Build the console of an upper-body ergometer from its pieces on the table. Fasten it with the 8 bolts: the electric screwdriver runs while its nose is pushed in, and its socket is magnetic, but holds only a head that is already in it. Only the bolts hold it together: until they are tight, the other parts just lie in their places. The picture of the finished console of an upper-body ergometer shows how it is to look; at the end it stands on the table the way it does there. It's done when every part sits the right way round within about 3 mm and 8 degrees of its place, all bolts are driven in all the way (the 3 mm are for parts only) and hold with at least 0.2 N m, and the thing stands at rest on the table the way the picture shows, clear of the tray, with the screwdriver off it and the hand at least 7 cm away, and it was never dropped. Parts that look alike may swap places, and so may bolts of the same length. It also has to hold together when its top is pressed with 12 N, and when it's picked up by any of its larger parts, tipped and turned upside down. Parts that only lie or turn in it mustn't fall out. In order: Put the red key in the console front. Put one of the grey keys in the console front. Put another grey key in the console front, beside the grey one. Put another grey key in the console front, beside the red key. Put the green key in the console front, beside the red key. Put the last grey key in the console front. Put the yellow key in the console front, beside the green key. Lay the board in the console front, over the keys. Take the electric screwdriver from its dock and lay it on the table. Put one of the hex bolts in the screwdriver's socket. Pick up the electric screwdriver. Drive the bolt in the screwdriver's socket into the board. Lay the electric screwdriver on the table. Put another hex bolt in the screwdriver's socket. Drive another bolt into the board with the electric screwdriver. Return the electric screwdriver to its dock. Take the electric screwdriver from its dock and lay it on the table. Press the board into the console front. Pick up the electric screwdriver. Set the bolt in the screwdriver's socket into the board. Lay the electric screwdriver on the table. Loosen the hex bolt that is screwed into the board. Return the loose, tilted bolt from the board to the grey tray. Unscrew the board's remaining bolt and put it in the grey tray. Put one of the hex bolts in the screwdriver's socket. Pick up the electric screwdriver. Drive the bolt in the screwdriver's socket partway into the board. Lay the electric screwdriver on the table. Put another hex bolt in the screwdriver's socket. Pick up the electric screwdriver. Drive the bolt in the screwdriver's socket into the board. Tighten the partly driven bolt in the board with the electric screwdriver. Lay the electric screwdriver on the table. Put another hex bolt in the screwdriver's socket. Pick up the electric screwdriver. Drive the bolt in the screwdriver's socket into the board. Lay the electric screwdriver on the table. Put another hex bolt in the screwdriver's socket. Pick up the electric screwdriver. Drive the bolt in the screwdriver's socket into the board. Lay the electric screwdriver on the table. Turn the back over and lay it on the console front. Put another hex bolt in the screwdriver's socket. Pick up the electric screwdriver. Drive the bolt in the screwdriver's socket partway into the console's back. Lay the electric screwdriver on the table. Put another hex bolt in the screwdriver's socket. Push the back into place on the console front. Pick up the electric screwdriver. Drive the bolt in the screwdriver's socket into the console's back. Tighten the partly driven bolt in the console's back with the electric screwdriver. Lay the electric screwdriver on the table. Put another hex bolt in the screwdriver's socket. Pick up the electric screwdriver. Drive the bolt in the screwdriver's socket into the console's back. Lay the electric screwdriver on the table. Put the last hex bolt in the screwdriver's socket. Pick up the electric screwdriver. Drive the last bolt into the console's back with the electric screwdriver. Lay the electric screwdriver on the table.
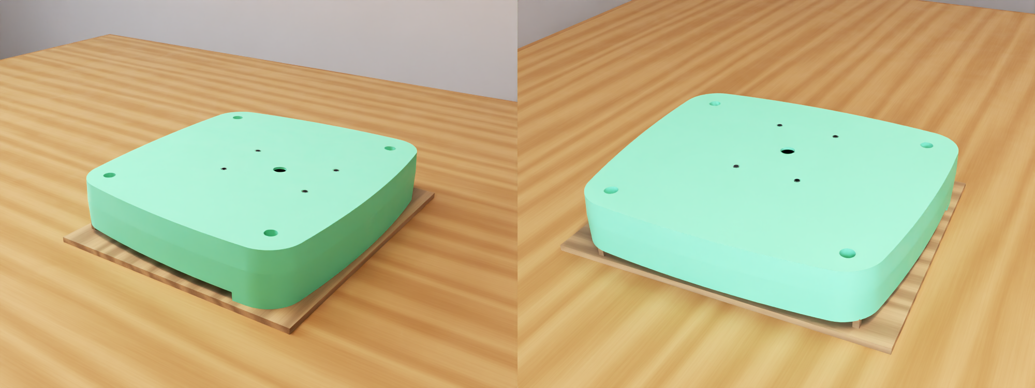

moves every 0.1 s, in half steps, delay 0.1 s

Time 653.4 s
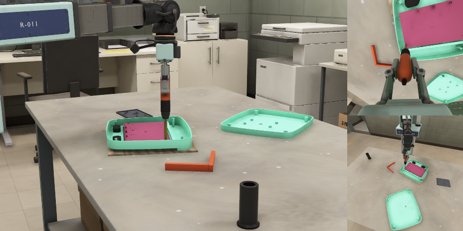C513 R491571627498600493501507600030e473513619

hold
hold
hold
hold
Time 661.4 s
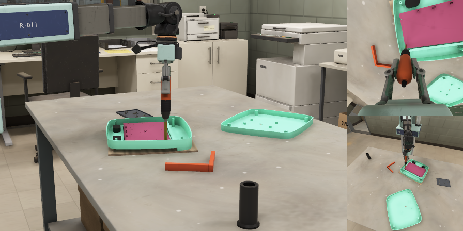C513 R491572629496599490500510600030e475514622

hold
hold
hold
hold
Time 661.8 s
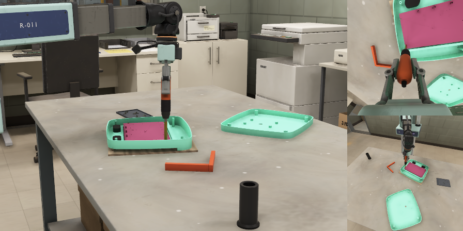C513 R491572629496599490500510600030e475514622

hold
hold
hold
hold
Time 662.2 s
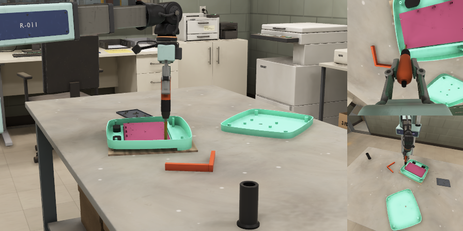C513 R491572629496599491500509600030e475514622

hold
hold
hold
hold
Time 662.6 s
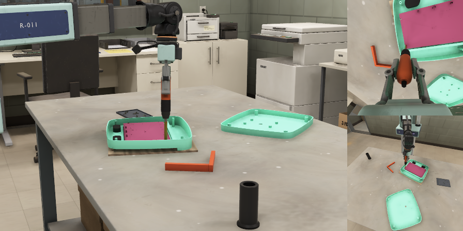C513 R491572629496599490500510600030e475514622

hold
hold
hold
hold
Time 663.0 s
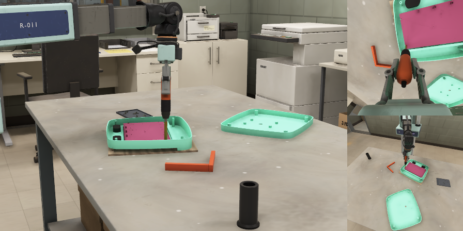C513 R491572629496599490500510599030e475514622

hold
hold
hold
R507516512495500504500
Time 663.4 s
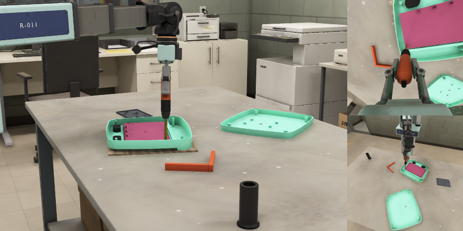C513 R491572629496599490500510600030e475514622

R511518511496500506500
R513520512
R511520513496500506500
R508520514495500504500
